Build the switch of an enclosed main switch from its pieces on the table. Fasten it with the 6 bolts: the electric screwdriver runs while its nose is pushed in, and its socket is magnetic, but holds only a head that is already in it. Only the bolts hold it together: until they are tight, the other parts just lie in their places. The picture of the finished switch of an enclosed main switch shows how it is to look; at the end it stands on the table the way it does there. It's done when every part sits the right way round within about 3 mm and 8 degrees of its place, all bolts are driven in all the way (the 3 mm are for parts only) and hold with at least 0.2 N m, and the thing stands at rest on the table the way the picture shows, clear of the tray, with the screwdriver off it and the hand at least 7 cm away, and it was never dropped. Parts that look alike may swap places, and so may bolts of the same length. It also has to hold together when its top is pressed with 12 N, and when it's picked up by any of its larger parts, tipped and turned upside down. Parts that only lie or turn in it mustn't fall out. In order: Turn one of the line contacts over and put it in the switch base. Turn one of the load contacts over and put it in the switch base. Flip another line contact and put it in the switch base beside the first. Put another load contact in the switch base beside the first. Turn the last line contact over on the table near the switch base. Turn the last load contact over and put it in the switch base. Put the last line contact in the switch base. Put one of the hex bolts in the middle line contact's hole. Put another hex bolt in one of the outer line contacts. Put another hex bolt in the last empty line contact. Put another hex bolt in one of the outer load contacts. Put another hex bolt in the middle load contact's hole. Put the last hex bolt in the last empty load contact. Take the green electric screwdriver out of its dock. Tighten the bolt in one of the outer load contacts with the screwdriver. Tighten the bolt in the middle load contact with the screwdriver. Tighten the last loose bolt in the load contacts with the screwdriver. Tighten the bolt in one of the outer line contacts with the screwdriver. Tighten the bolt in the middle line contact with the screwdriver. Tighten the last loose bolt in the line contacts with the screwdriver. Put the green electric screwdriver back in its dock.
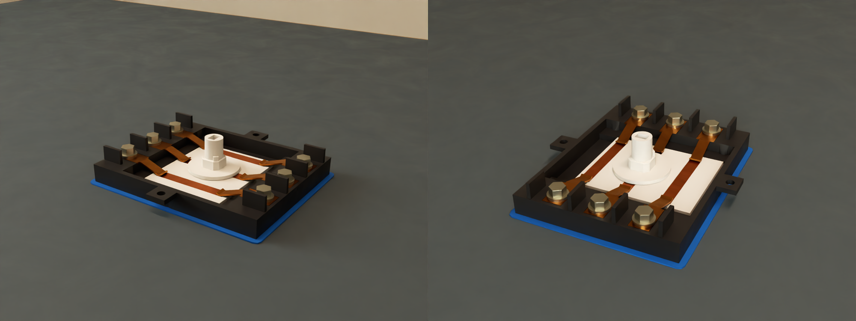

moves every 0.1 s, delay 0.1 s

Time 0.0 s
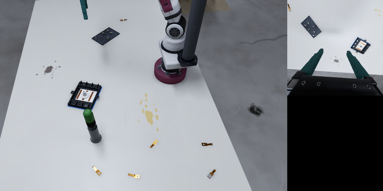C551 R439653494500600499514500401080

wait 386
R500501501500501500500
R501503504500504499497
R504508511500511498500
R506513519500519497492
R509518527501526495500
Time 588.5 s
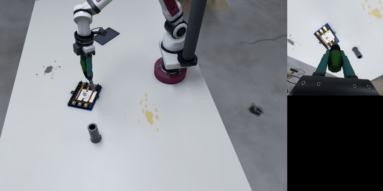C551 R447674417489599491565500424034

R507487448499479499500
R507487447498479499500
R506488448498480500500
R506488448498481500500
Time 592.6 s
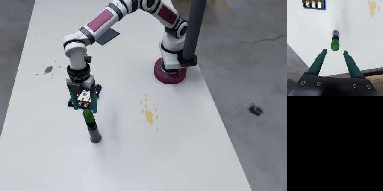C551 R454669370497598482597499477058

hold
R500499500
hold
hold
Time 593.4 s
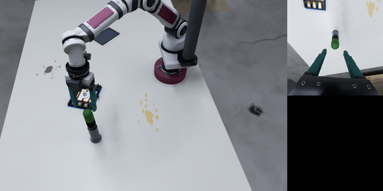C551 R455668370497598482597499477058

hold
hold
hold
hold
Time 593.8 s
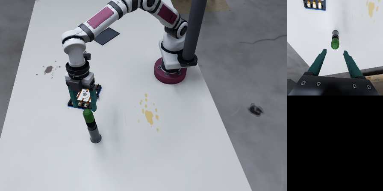C551 R455668370497598482597499477058

done
